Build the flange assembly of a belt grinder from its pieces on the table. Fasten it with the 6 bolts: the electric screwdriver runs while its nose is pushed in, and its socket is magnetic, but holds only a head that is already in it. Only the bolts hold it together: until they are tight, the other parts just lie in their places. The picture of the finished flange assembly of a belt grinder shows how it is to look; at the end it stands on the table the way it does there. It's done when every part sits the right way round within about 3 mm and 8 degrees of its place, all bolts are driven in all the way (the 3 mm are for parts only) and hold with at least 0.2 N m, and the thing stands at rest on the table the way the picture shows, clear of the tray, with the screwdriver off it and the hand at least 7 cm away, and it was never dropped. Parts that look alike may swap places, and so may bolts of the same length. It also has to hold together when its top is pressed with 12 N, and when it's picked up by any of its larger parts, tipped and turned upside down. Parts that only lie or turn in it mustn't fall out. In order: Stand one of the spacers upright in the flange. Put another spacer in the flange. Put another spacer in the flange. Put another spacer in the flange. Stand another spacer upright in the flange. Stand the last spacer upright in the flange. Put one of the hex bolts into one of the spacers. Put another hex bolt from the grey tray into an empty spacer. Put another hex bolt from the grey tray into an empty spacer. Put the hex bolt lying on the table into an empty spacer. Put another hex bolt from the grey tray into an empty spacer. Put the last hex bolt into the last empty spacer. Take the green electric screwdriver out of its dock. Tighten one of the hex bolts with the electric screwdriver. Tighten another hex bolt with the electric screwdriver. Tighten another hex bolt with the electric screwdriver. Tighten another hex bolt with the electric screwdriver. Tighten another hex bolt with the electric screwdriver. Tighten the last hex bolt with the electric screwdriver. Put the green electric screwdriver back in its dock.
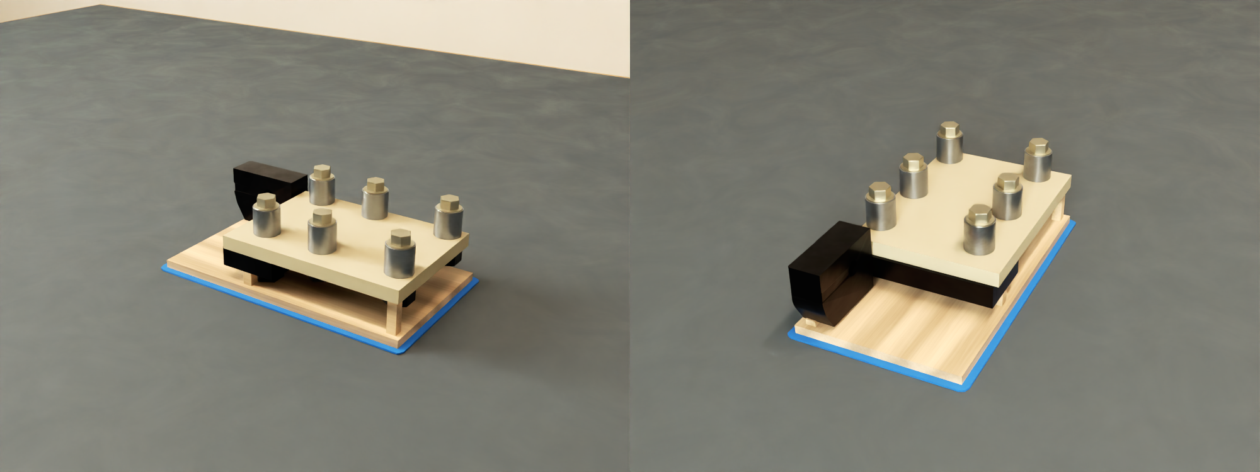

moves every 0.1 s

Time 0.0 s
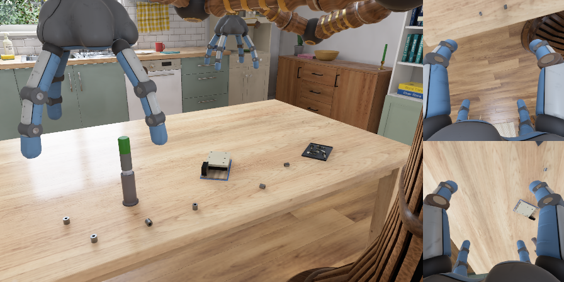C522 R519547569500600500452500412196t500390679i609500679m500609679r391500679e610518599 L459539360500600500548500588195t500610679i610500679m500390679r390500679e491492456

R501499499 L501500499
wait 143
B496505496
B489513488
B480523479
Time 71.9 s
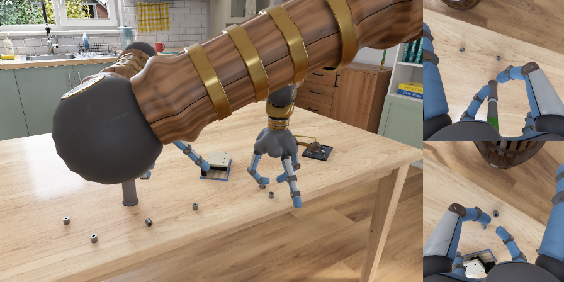C522 R547620456500600500404500474023t500479663i646500657m500522663r357500661e608505527 L460596425500600500501500400024t500522663i646500657m500478663r354500657e476529323

Rr496500496
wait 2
Rr495500496
hold
Rr497500497
hold
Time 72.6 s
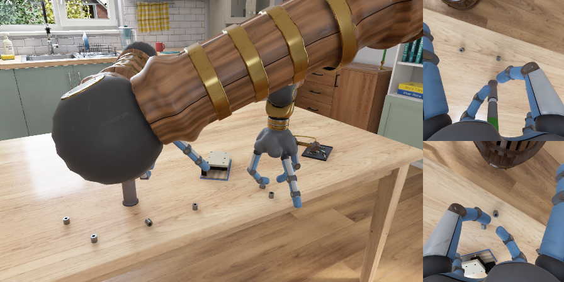C522 R547620456500600500404500474023t500479663i646500657m500522663r354500657e608505527 L460596425500600500501500400024t500522663i646500657m500478663r354500657e476529323

hold
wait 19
R501500500
R501505499
R501511498e496506497
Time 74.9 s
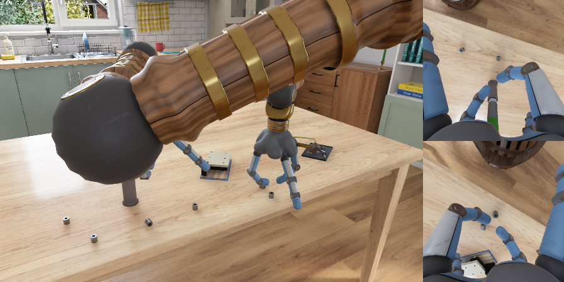C522 R547622455500600500404500474023t500479663i646500657m500522663r354500657e608506527 L460596425500600500501500400024t500522663i646500657m500478663r354500657e476529323

R501515497
R500516496
R500514497
R501512499
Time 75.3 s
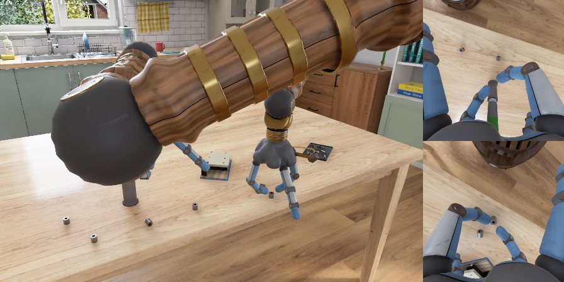C522 R547629454500600500403500474023t500479663i646500657m500522663r354500657e607510525 L460596425500600500501500400024t500522663i646500657m500478663r354500657e476529323

R501511499
R501509499
R501505500
hold
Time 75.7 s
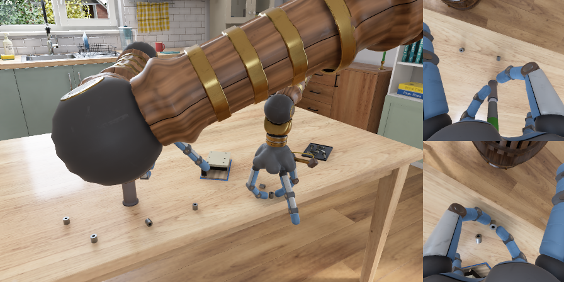C522 R547632454500600500404500474023t500479663i646500657m500522663r354500657e606513524 L460596425500600500501500400024t500522663i646500657m500478663r354500657e476529323

hold
Rt500502500m500498500
Rt500505500m500495500
Rt500505500
Rt500505500m500495500
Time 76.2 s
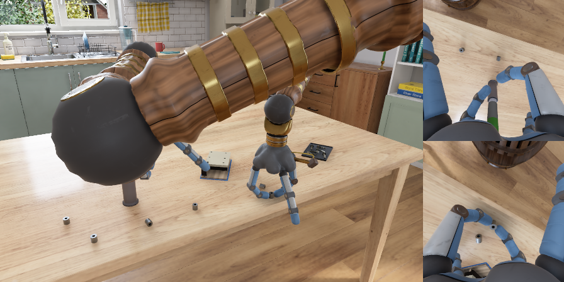C522 R547632454500600500404500474016t500483663i646500657m500518663r354500657e607513524 L460596425500600500501500400024t500522663i646500657m500478663r354500657e476529323

Rt500505500m500495500
Rt500501500m500499500
Rt500502498i498500502m500497497r503500503
Ri496500503r507500506
Rt500504498i495500504m500495497
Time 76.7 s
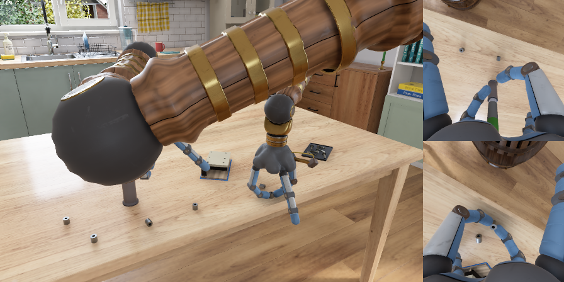C522 R547632454500600500403500474012t500485663i644500658m500516663r356500659e607513524 L460596425500600500501500400024t500522663i646500657m500478663r354500657e476529323

Ri495500505m500496498r506500505
Ri496500503r506500505
Ri495500504r506500504
Rt500502498i493500505r504500503
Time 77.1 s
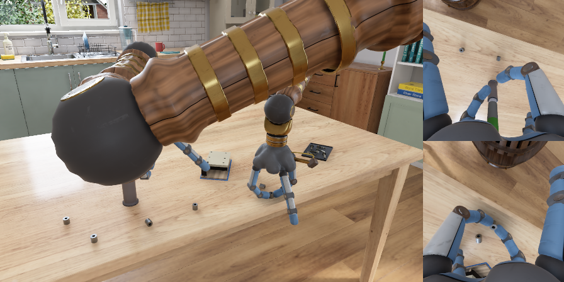C522 R547632454500600500404500474012t500485663i638500664m500517663r364500666e607513524 L460596425500600500501500400024t500522663i646500657m500478663r354500657e476529323

Ri494500504
Ri495500504r503500502
hold
Rr502500501
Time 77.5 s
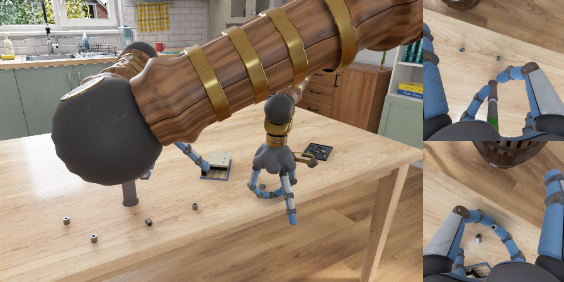C522 R547632454500600501403500474012t500485663i633500668m500517663r366500667e607513524 L460596425500600500501500400024t500522663i646500657m500478663r354500657e476529323

Rr503500502
hold
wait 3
R501495500e498495500
R500489501
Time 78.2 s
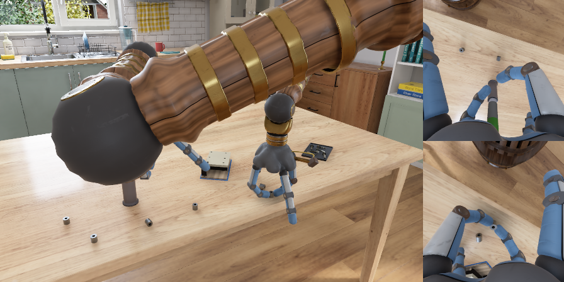C522 R547631454500600501404500474012t500485663i632500668m500517663r368500668e606512524 L460596426500600500501500400024t500522663i646500657m500478663r354500657e476529323

R495482506
R490477512
R484477520
R477480529e500482504
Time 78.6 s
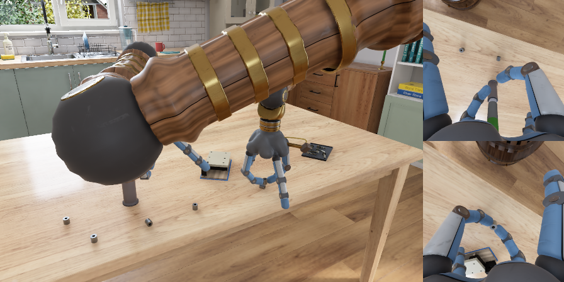C522 R542623459499600500404500474012t500485663i632500668m500517663r368500669e607506527 L460596425500600500501500400024t500522663i646500657m500478663r354500657e476529323

R471486535
R468492537e496492499
R468497538
R467497539
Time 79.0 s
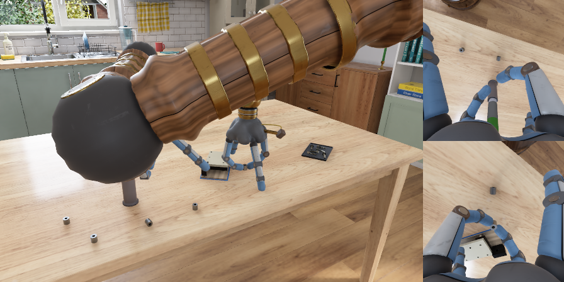C522 R526619477500600500404500474012t500485663i632500668m500517663r368500669e606502527 L460596425500600500501500400024t500522663i646500657m500478663r354500657e476529323

R467498539500500500500e490502494
R467496539
R467495539e487503491
R468497539
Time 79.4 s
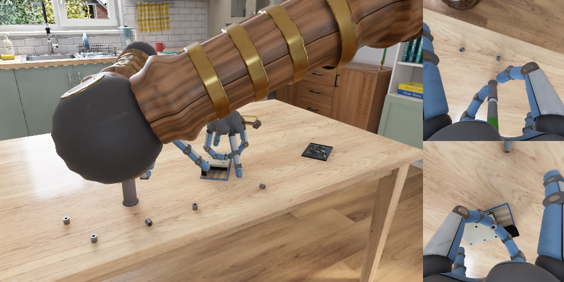C522 R511618494501600499404501474012t500485663i632500668m500516663r368500669e602502524 L460596426500600500501500400024t500522663i646500657m500478663r354500657e476529322

R470497537e484505488
R475498532
R480497524
R486498516
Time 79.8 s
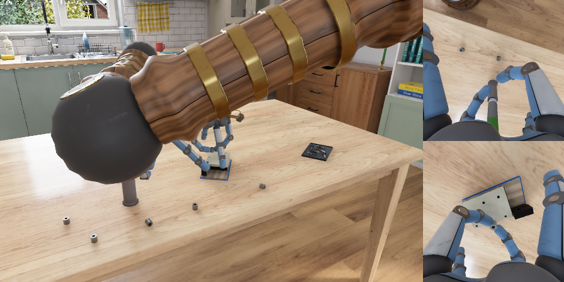C522 R500617507501600499404501474012t500485663i632500668m500516663r368500669e596505519 L460596426500600500501500400024t500522663i646500657m500478663r354500657e476529322

R492498509
hold
hold
hold
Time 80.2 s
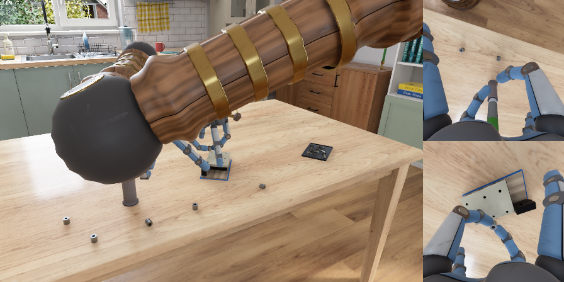C522 R498617508500600500404500474012t500485663i632500668m500516663r368500669e594505518 L460596425500600500501500400024t500522663i646500657m500478663r354500657e476529322

hold
hold
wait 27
R502502500
R502507499
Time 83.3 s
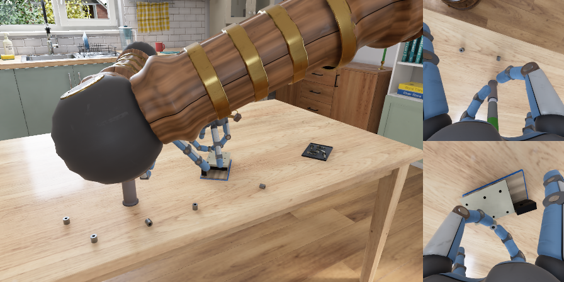C522 R499618508500600500404500474012t500485663i632500668m500516663r368500669e594506518 L460596425500600500501500400024t500522663i646500657m500478663r354500657e476529322

R502511498500500501500e496507495
R502512498
R502510499
R502508500
